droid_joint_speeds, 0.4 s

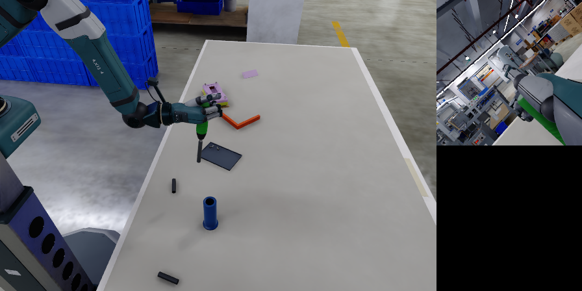R joints 82 46 115 -73 87, 185 -639 1093, 71 -71 -1, -71 -71 5, 0, tips 67 95 80, 22 47 79, 5 46 78. Torso joints 710. Base. Camera -518 -729 1551, 74 10 -66, 13 -99 0

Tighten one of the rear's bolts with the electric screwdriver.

[-0.34, 0.01, 0.02, -0.05, -0.08, 1.00, 0.000, 0.000, 0.000, 0.000, 0.000, 0.000, 0.000, 0.000, 0.000, 0.000, 0.000, 0.000, 0.000]
